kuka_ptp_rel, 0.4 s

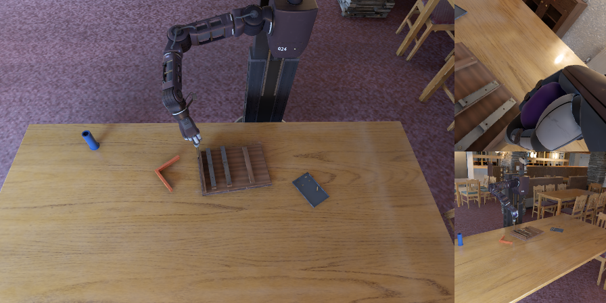R joints 62 81 -75 82 117 -48 -33, 469 -409 217, -7 18 -98, 92 39 1, 21, tips 13 22 105, 20 53 105, 6 57 104, -8 36 47, -18 35 43. Torso joints 729. Base. Camera 1132 -330 1180, -52 4 -85, 4 100 2

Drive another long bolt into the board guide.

PTP_REL {A1 -0.52, A2 0.11, A3 -0.23, A4 0.77, A5 -0.17, A6 0.95, A7 0.32}
GRIP(6.6)
